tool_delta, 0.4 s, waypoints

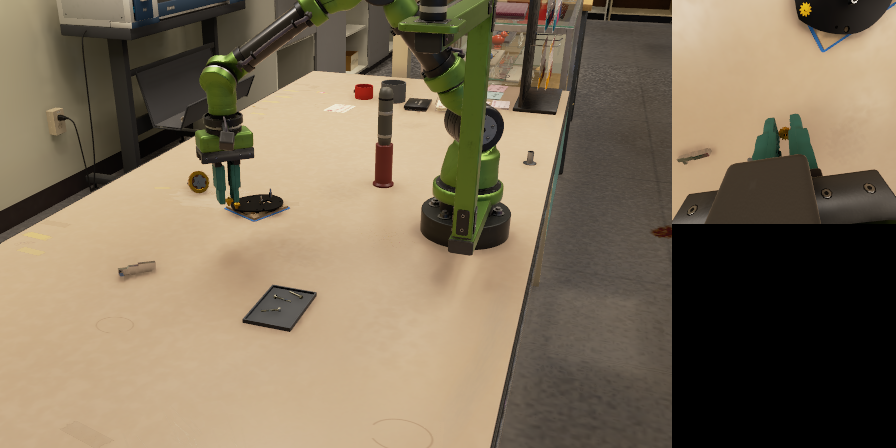R -198 487 1211, 0 100 0, 92 0 38, 15. Camera 576, 0 41 91, 100 0 0

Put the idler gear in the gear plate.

R583535510500500521495
